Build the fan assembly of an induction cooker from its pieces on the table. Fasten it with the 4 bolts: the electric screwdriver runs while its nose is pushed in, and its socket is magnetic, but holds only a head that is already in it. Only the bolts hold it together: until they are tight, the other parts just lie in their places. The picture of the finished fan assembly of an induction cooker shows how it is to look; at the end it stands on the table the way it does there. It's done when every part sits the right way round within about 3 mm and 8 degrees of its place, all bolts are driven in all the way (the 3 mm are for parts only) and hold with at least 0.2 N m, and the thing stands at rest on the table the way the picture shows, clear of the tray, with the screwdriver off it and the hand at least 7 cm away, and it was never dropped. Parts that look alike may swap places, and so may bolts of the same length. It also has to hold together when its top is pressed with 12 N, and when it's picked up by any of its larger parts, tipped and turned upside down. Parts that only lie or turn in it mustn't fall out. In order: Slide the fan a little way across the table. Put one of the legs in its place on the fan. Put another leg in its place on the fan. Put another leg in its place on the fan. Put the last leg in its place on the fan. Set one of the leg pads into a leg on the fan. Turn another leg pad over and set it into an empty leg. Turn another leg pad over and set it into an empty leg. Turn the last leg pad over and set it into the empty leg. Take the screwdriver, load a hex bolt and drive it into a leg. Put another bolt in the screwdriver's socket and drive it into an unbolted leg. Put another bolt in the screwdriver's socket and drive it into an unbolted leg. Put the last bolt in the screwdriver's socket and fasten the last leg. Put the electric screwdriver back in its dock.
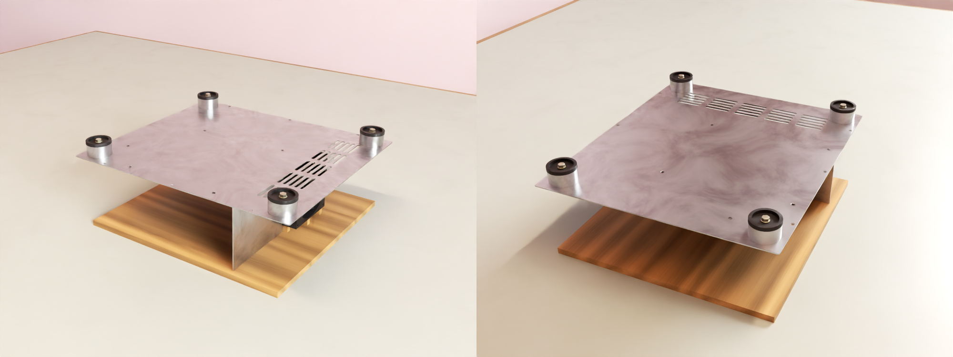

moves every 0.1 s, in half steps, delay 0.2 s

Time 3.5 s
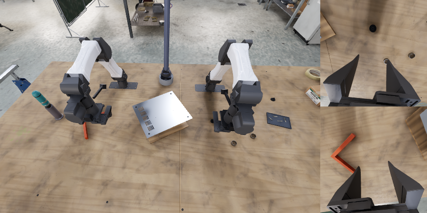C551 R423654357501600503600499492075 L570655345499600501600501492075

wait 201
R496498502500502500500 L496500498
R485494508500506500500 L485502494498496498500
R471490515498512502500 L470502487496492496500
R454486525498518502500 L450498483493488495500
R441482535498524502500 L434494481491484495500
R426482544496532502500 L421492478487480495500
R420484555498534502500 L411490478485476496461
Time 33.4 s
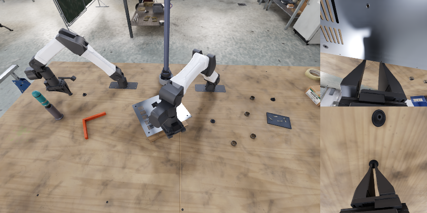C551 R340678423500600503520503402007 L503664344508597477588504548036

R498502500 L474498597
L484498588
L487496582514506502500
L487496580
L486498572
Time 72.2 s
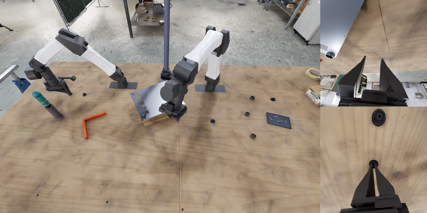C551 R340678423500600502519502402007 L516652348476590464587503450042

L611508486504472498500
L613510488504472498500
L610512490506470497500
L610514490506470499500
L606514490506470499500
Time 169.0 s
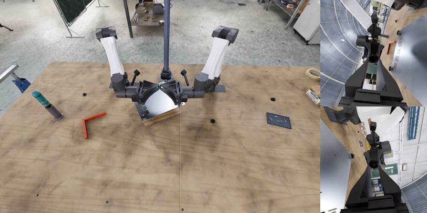C551 R496630382600500491500400497022 L497628385400496499496600502026

R464500504498502500500 L520504502498500496500
R446502502498506502500 L523506506495498492500
R432500503498512504500 L516506514493498487500
R418498503498520504500 L503506524490500481500
R416498505501528506500 L491508529487502475500
R420504505501536508500 L484508534483504472500
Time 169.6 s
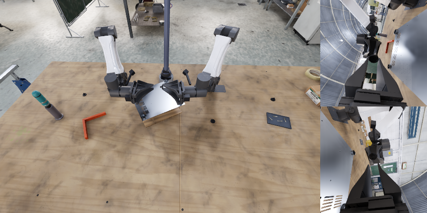C551 R485630382599501485501400498022 L500629387400503498503600499026

R428510504501538510500 L486506536481506470500
R436516503503538512500 L490508535479508470500
R437520499503538512500 L492510535478510468500
R441524496504538514500 L496510537479512470500
R441524492504538514500 L500510536479516470500
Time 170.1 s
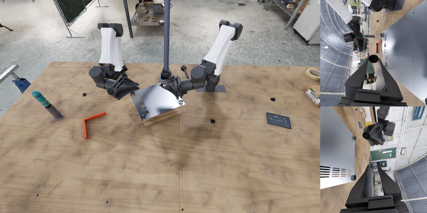C551 R467631382590509457508400496022 L497633395404527501527595486026

R440522488504536516500 L500512534481518470500
R438520485504536518500 L499512530481518470500
R438518483506534517500 L501514528481518472500
R436512483504534520505 L503514530481520472500
R434514485506534521500 L503512532481522472500
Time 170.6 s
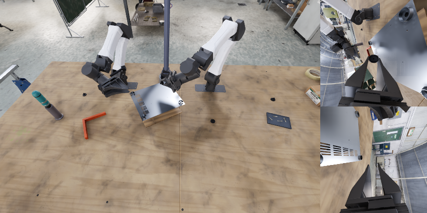C551 R453637380571521433518402489022 L497637403415551507547582467026

R432516489510532521500 L503510532481522472500
R427516494514532521497 L505510530481522474500
R423516496514530521500 L505510526479524476500
R421518499516530520500 L505508524479526476500
R420522503518528520500 L504508522481526476500
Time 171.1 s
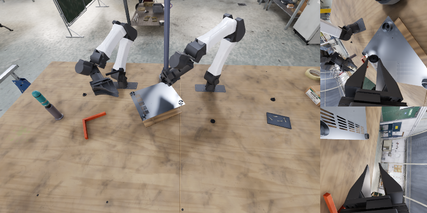C551 R437641378546538420529408474024 L499640411430570512555564447026

R420524509521526522500 L504506522481526476500
R419524517522524522500 L504508522481526478500
R420522523524524521500 L504506520481526478500
R418518527526522519500 L506506517481528478500
R417516533528520519500 L504504518481528478500
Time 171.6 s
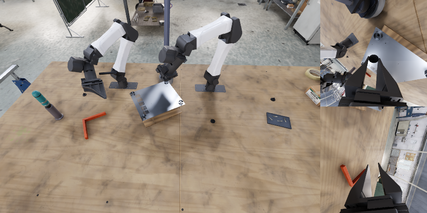C551 R418647380521557420536420452024 L500643417447584513552544427026

R416518539530518517500 L504504518482528480500
R418520543532518515500 L504504518482530480500
R421520549534516512500 L504506518482530480500
R424516555536514512500 L502506518484530480500
R426516560537512510500 L504506516484528482500
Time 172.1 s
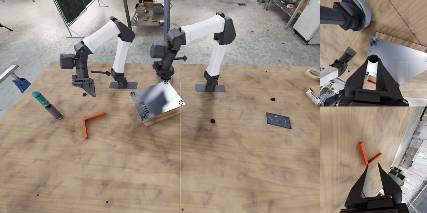C551 R399652389500576435536439429024 L501644421466593510539524411026

R429516564539510506500 L502506516486526483500
R435518564538508502500 L502508514486524485500
R438516561538506500500 L501510512489520487500
R442516561538506498500 L501514508491518489500
R444514560538504498500 L503518506493514489500
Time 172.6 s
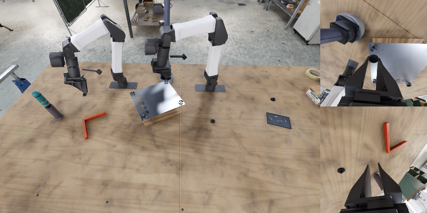C551 R383657403491592462532466411024 L502646425481598504521509403026

R448516556536502496500 L500520504493512491500
R455520549534500494500 L500518502495510494500
R462524540529500493500 L498516500
R468526536525498493500 L500516500498504496500
R469526530521498494500
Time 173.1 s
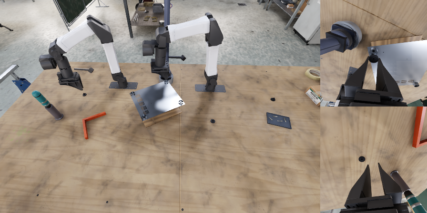C551 R371661416494599490529493405024 L502649426487599502513503401026

R472528523516500496500 L502512500
R480530516512500497500
R489528513508500497500 L502508502498502498500
R497524508506500497500 L500504502498502500500
R501520508 L500502500
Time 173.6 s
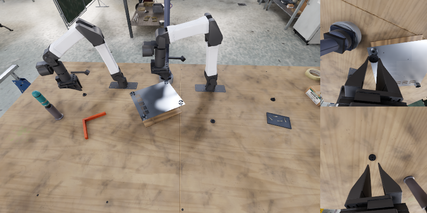C551 R365668421498600504530505405024 L502650426487599501512503401026

R503516508
R503512506 L500500500
hold
L500500498500500500500
hold
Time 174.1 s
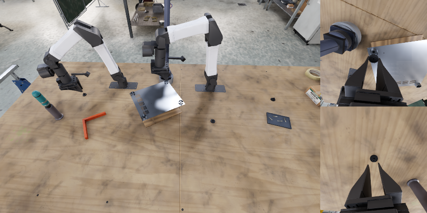C551 R365670422498600505530506405024 L502650426487599501512503401026

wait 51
L500500500
R502514500502498498500 L500506502
R504522496 L500516500
R504530496502498498500 L502524500
R504534496 L502524500
R504532498 L500520498
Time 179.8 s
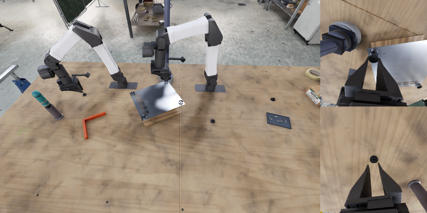C551 R365673421498600505530506405024 L502653426487599501512503401026

R504526500 L498514500
R504520500
R504516502
R504512502
R504510502502500498483
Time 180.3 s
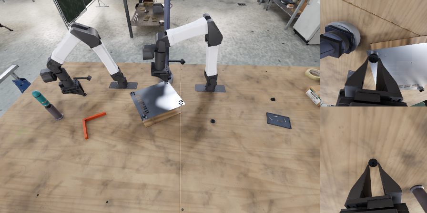C551 R365677421498600505531506405024 L502655426487599501512503401026

R502508502
hold
R504506502500500498497
hold
hold
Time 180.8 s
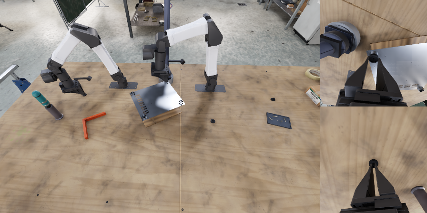C551 R365678421498600505531506405007 L502655426487599501512503401026

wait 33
L500506500
L500508500
L502510500
L502510500500500500514
L500506498500500500508
L500506500
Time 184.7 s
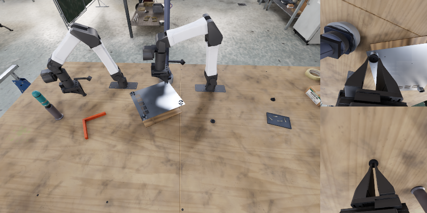C551 R365678421498600505531506405007 L502656426487599501512503401032

hold
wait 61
L500502500
R502492498 L500492498500498500500
R498474496498500500500 L499478494502496502500
R499454490492502505500 L499462494503494506500
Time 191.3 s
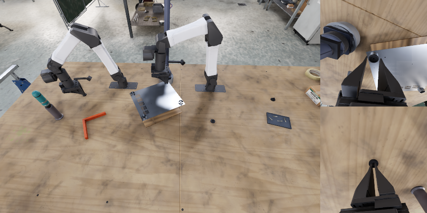C551 R365678421499600506531506405007 L502656426487599501513503401034

R506438479487502507500 L499452492505490508500
R517436472481502510500 L501454492507484511500
R530448464475500511500 L501462490512480515500
R546462457467500512500 L503470488514476517500
R559472451463500508500 L504478485516472518500
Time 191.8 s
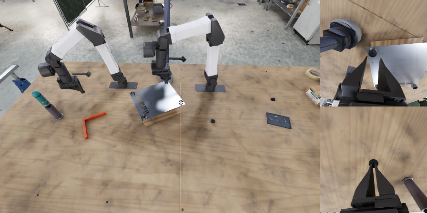C551 R368666416494600495530497405007 L503648424482598504521508403034

R564476445462498506500 L506484485518470520500
R565478436462496506500 L502488484518470520500
R567478436460496504500 L500488484518470520500
R567478436460494502500 L498488484520470520500
R567476436462492498500 L500488484521470522500
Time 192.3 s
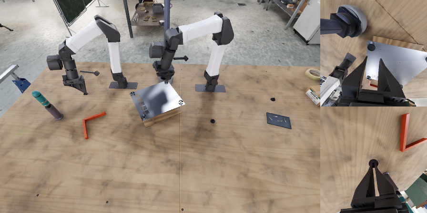C551 R383660403489593464533470411007 L503645420465593511541526412034

R569476434461490494500 L498488482519470522505
R578476437463488492500 L500490480519472524500
R584478442465486490500 L498490480519472524500
R587478448464484488500 L500490480521474524500
R586480456466484484500 L500488480521474524500
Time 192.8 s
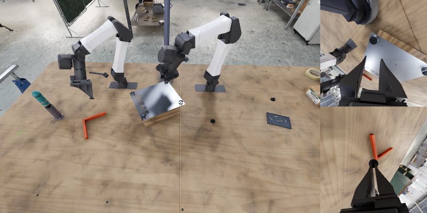C551 R400654388496577437538443427007 L503642415446583514553547429039

R589478464470482481500 L502488478521474524500
R589476468472478481500 L502488478519474524500
R588474474472476481500 L501486476519476526500
R586476480474476479500 L501486474519476528500
R583474485478476478500 L501486474519478528500
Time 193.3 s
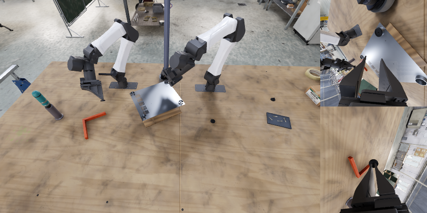C551 R421649379518558421538421451007 L503640409428569513555567450039

R579474489479474478500 L499484474519478528500
R578474495481472478500 L499482472519480528500
R578476499483470478500 L503482470519480530500
R577478504485468477500 L506482467519482530500
R573480506487468477500 L510482465520482532500
